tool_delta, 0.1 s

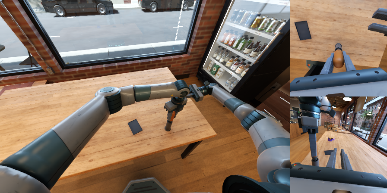R 219 561 528, -98 18 -12, -12 0 99, 17. L 175 618 393, 0 100 0, 87 0 49, 34. Base. Camera 784, 0 73 69, 100 0 0

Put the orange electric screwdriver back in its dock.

R500500500500500500500 L500500501500500500490 B500500500
